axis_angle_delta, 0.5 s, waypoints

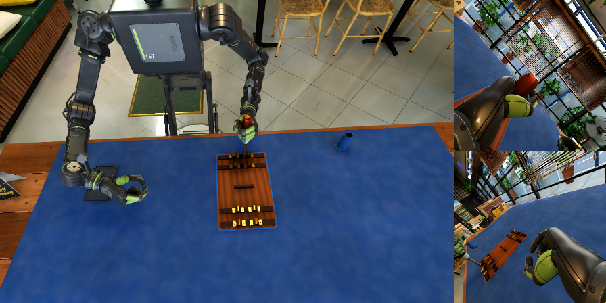R 538 -50 126, -38 83 -42, 91 42 0, 2, tips 18 35 107, 18 60 108, 6 44 74, -10 40 66, -21 39 59. L 405 246 202, 64 -77 6, -76 -64 -12, 0, tips 35 -64 102, 20 -37 68, 5 -36 68, -9 -32 63, -22 -30 61. Base. Camera 860 225 824, -53 0 -85, 4 100 -2

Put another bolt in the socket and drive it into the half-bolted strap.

right position: 0.0 0.0 0.0; thumb: 0.0 0.0 0.0; index: 0.0 0.0 0.0; middle: 0.0 0.0 0.0; ring: 0.0 0.0 0.0; little: 0.0 0.0 0.0
left position: 0.1 -0.1 -1.2; rotation: 0.84 0.55 -0.04 0.4; thumb: 0.0 -0.2 -0.1; index: 0.1 -1.0 -1.0; middle: 0.0 -1.0 -1.0; ring: -0.2 -1.1 -1.1; little: 0.0 -1.0 -1.5
base: 0.0 0.0 0.0
